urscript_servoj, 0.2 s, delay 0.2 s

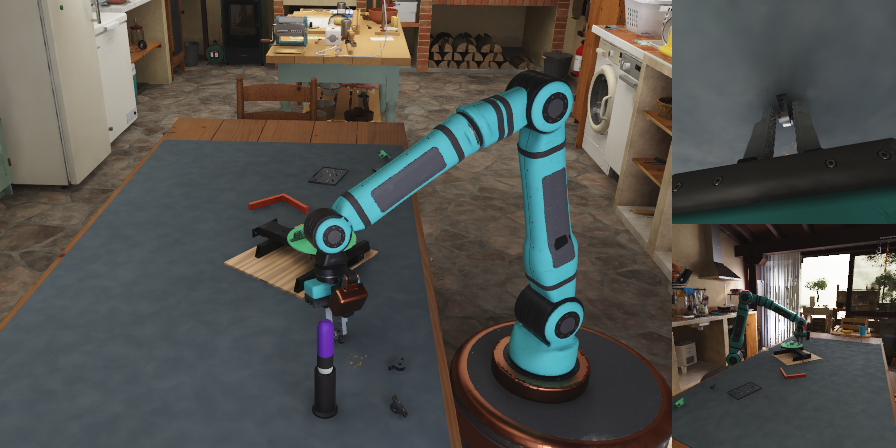R joints -28 9 109 11 63 -100, 603 338 18, -10 15 -98, -84 -55 0, 21. Base. Camera 526 1553 846, 6 -90 -43, -100 -7 1
servoj([-0.4970, 0.1538, 1.9101, 0.1964, 1.1046, -1.7452])
rq_move(207)
set_base([0.000, 0.000, 0.0000])

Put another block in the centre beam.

servoj([-0.5099, 0.1524, 1.9103, 0.1964, 1.1036, -1.7234])
